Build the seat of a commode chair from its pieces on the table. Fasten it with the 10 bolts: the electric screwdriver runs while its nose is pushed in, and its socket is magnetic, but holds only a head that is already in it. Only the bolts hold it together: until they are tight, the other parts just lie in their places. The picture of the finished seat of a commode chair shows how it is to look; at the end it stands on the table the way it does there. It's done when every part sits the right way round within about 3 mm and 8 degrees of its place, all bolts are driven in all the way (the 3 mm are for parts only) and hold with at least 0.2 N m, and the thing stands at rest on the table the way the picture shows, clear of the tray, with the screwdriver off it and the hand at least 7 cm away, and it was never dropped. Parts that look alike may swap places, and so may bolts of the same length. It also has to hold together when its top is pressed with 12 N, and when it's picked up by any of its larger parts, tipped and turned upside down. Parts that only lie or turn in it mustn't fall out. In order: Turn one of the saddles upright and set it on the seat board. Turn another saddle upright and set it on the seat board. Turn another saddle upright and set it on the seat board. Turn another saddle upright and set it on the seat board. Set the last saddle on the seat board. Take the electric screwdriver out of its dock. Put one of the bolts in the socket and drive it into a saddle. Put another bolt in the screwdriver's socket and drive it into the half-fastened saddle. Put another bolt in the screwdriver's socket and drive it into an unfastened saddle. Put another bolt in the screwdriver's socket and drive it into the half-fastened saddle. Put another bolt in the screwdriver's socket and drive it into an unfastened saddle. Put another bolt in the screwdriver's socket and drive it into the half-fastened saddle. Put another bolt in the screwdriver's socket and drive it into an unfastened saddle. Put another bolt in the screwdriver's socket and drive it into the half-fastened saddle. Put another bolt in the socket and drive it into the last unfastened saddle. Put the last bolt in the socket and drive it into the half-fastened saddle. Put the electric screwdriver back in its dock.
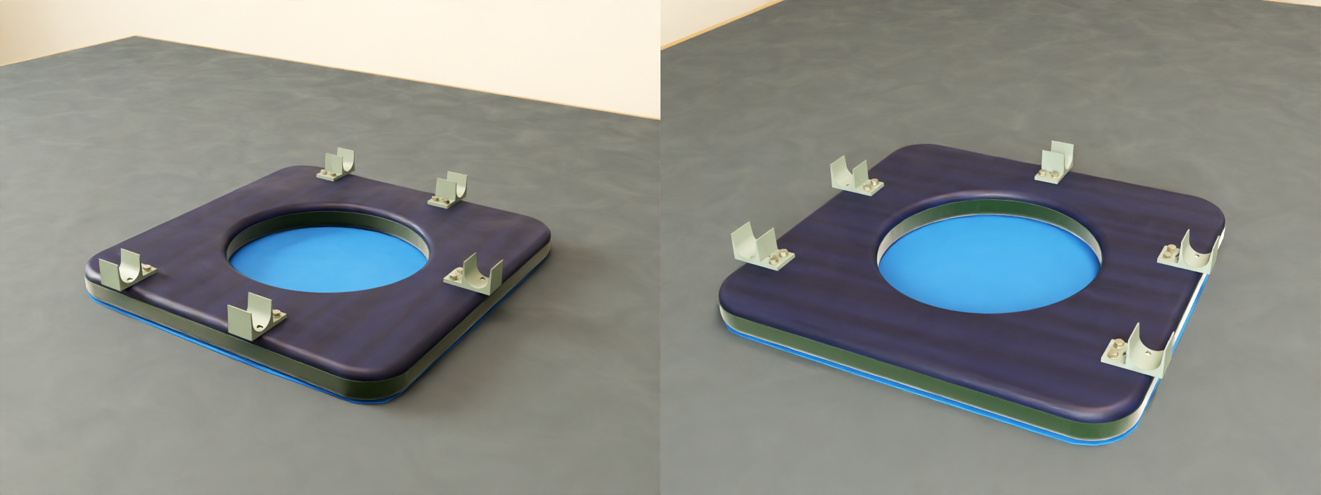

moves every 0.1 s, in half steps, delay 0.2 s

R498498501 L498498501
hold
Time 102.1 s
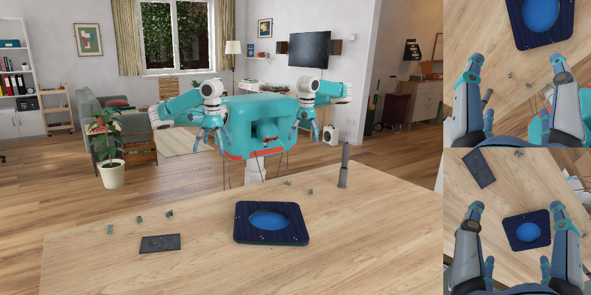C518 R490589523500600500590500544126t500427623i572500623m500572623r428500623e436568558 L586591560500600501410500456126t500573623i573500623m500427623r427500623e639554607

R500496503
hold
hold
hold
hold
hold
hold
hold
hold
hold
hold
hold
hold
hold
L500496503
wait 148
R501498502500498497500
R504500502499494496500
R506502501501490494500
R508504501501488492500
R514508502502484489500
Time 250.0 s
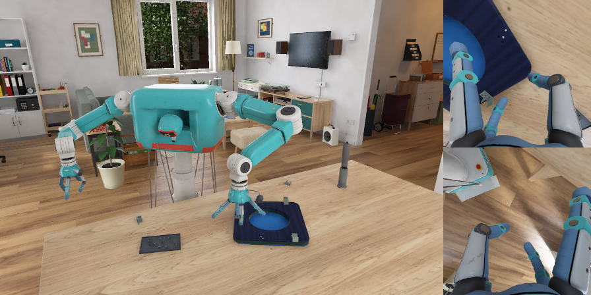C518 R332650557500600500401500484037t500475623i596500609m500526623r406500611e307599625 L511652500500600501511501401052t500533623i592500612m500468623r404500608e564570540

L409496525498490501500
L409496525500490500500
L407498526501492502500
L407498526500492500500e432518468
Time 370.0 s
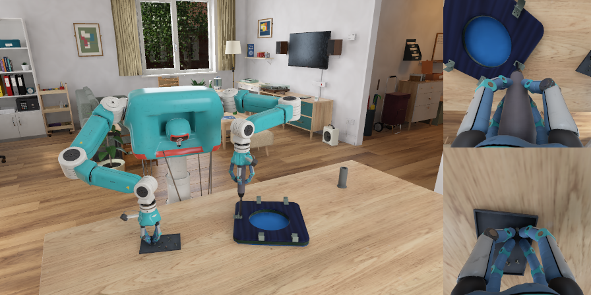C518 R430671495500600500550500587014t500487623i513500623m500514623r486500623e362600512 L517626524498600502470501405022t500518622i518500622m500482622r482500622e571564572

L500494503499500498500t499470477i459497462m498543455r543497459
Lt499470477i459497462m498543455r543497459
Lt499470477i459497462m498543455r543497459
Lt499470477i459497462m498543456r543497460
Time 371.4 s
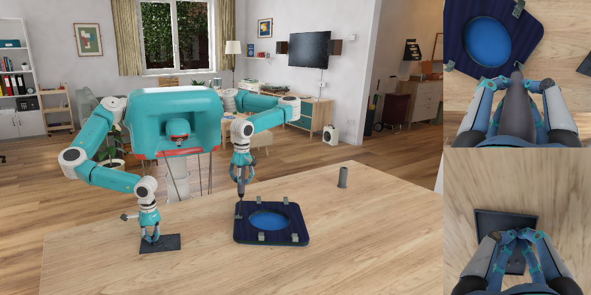C518 R430671495500600500550500587003t500493623i508500623m500509623r491500623e362600512 L517626524499600501470501405022t500518622i518500622m500482622r482500622e571564572

Rt500509495i488500493m500488493r512500493 Lt499470477i459497462m498543455r543497459
Rt500517489i476500484m500476484r524500484 Lt499470477i459497462m498543455r543497459
Rt500524482i467500473m500467473r533500473 Lt499470477i459497462m498543455r543497459
Rm500468473 Lt499470477i459497462m498543455r543497459
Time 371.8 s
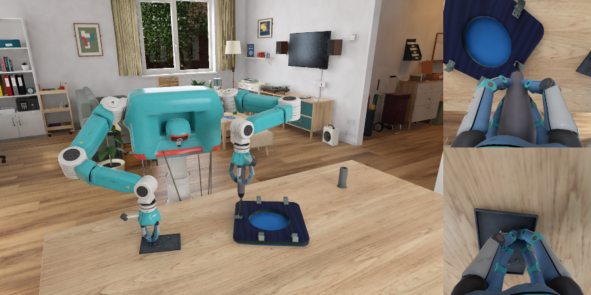C518 R430671495500600500550500587000t500495624i506500624m500507624r492500624e362599512 L517626524499600501470501405022t500518622i518500622m500482622r482500622e571564572

R498494501i469500474 L500496503t499470477i459497462m498543455r543497459
R498484501 L498498501t499470477i459497462m498543455r543497459
R500472500 L498500501t499470477i459497462m498543455r543497459
R501464502 Lt499470477i459497462m498543455r543497459
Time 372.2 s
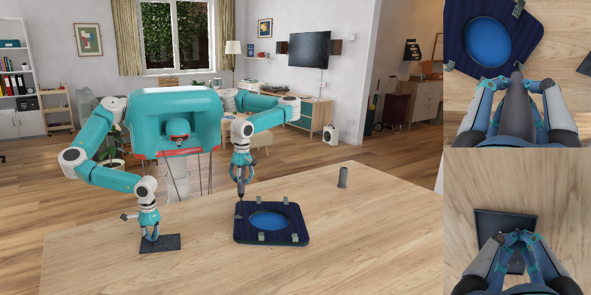C518 R430671495500600500550500587000t500496623i505500623m500506623r494500623e362599512 L517626524499600501470501405022t500518622i518500622m500482622r482500622e571564572

R500464503 L500498503t499470477i459497462m498543456r543497460
R500470503 L500500503t499470477i459497462m498543456r543497460
R498480501 Lt499470477i459497462m498543455r543497459
Lt499470477i459497462m498543455r543497459
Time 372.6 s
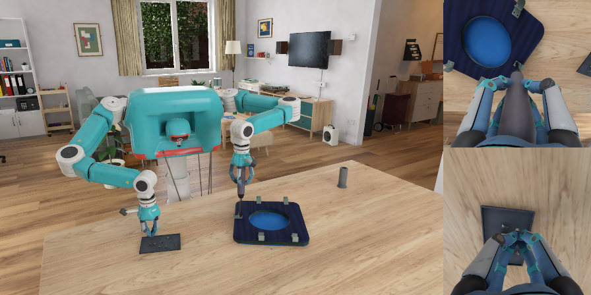C518 R430665496500600500550500587000t500496623i505500623m500506623r494500623e361597511 L517627524499600501470501405022t500517622i518500622m500482622r482500622e571565572

Lt499470477i459497462m498543455r543497459
R501496502 Lt499470477i459497462m498543456r543497459
Lt499470477i459497462m498543456r543497459
Lt499470477i459497462m498543456r543497459
Lt499470477i459497462m498543456r543497459
Lt499470477i459497462m498543456r543497459
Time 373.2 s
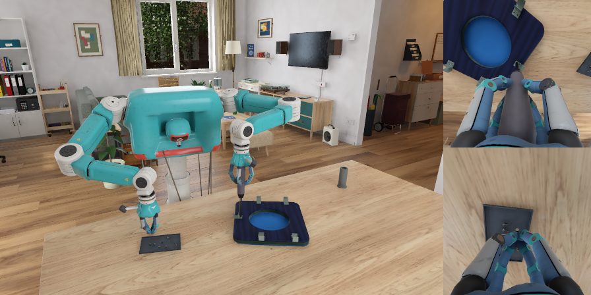C518 R430663496500600500550500587000t500496623i505500623m500506623r494500623e361596510 L517627524499600501470501405022t500517622i518500622m500482622r482500622e571565572

Lt499470477i459497462m498543456r543497459
Lt499470477i459497462m498543456r543497459
Lt499470477i459497462m498543456r543497459
Lt499470477i459497462m498543456r543497459
Lt499470477i459497462m498543456r543497459
Lt499470477i459497462m498543456r543497459
Lt499470477i459497462m498543456r543497459
R506496501500512497500 L501500502t499470477i459497462m498543456r543497459
R517498503502532493500 L501502502t499470477i459497462m498543456r543497459
R527498503506552488500 L501504502t499470477i459497462m498543456r543497459
R535498504509568486500e508520507 L501506502t499470477i459497462m498543456r543497459
R538498504514576485500 L502506503t499470477i459497462m498543456r543497459
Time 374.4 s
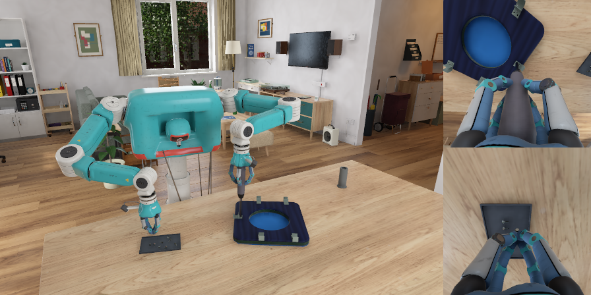C518 R434663496505600502568495573000t500496623i505500623m500506623r494500623e361598511 L517627524499600501470501405022t500517622i518500622m500482622r482500622e571565572

R541498505515576484500 L501506504t499470477i459497462m498543456r543497459
R541500505518576484500 L500506503t499470477i459497462m498543456r543497459
R540500503522576486500 Lt499470477i459497462m498543456r543497459
R538498504523574488500 L498506501t499470477i459497462m498543456r543497459
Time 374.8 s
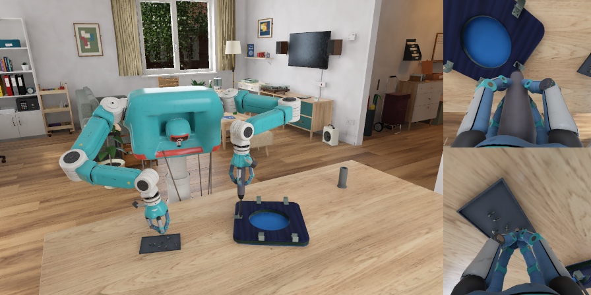C518 R442663497518598506594481530000t500496623i505500623m500506623r494500623e363602513 L517628524499600501470501405022t500517622i518500622m500482622r482500622e571565572

R541498505526574488500 Lt499470477i459497462m498543456r543497459
R541498505529574489500 L501506502t499470477i459497462m498543456r543497459
R539498506533572491500 Lt499470477i459497462m498543456r543497459
R541498505536572491500 L502506503t499470477i459497462m498543456r543497459
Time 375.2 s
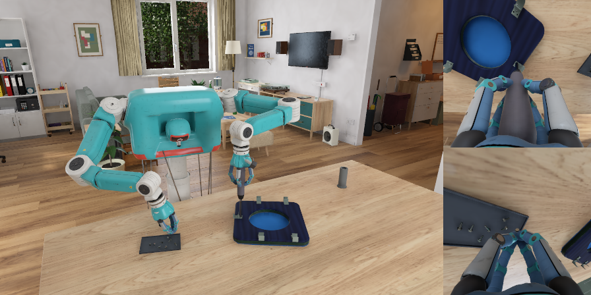C518 R451664497532594510591473470000t500496623i505500623m500506623r494500623e366609517 L516628524499600501470501405022t500517622i518500622m500482622r482500622e570565572

R541500505536570491500 Lt499470477i459497462m498543456r543497459
R541500505538568491500 Lt499470477i459497462m498543456r543497459
R541498505542568494500 L500506503t499470477i459497462m498543456r543497459
R541500505545566494500 Lt499470477i459497462m498543456r543497459
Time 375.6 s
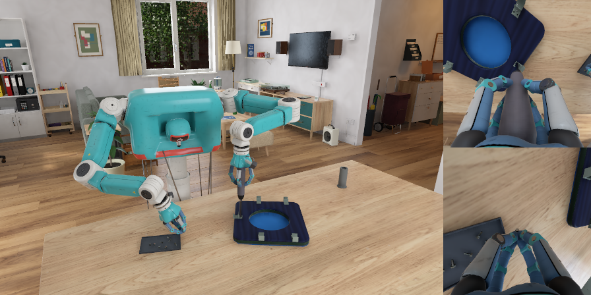C518 R461664498545588514559483421000t500496623i505500623m500506623r494500623e370616521 L517628524499600501470501405022t500517622i518500622m500482622r482500622e571566572

R541500505548564494500 Lt499470477i459497462m498543456r543497459
R540498503548562494500 L502506503t499470477i459497462m498543456r543497459
R537496503546556496500 Lt499470477i459497462m498543456r543497459
R534498505543548498500 Lt499470477i459497462m498543456r543497459
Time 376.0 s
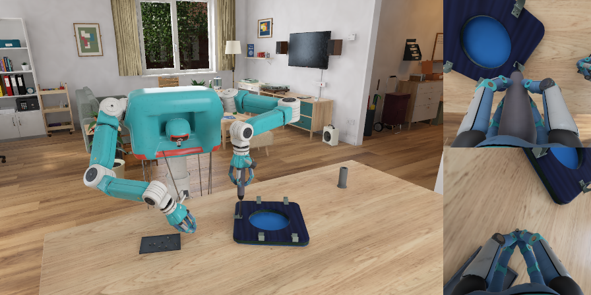C518 R470664499557580519513514402000t500496623i505500623m500506623r494500623e377622526 L517629524499600501470501405022t500517622i518500622m500482622r482500622e570566572

R528500504536540498500 L501506502t499470477i459497462m498543456r543497459
R520498503526528498500 Lt499470477i459497462m498543456r543497459
Lt499470477i459497462m498543456r543497459
Lt499470477i459497462m498543456r543497459
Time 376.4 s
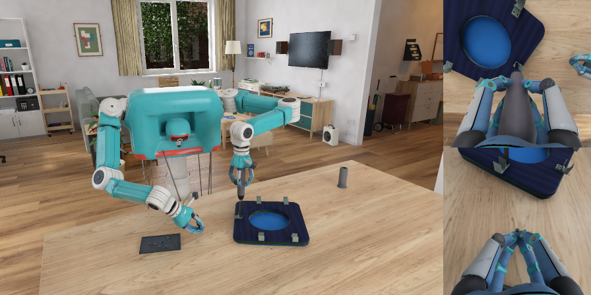C518 R477665500566572521481543412000t500496623i505500623m500506623r494500623e383625531 L517629524499600501470501405022t500517622i518500622m500482622r482500622e571566572

R500496500500500500500 Lt499470477i459497462m498543456r543497459
Lt499470477i459497462m498543456r543497459
L502506503t499470477i459497462m498543456r543497459
Lt499470477i459497462m498543456r543497459
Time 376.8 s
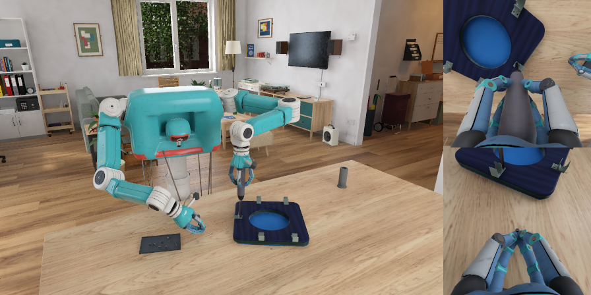C518 R478664500566572522479546414000t500496623i505500623m500506623r494500623e383626531 L517629524499600501470501405022t500517622i518500622m500482622r482500622e571566572

L500508503t499470477i459497462m498543456r543497459
Lt499470477i459497462m498543456r543497459
Lt499470477i459497462m498543456r543497459
L502506503t499470477i459497462m498543456r543497459
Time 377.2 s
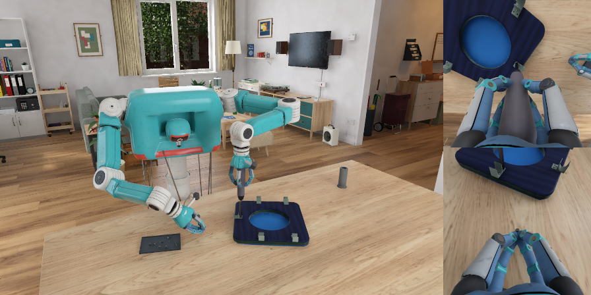C518 R478664500566572522479546414000t500496623i505500623m500506623r494500623e384626531 L517629524499600501470501405022t500517622i518500622m500482622r482500622e571566572

Lt499470477i459497462m498543456r543497459
Lt499470477i459497462m498543457r543497459
Lt499470477i459497462m498543457r543497459
Lt499470477i459497462m498543456r543497459
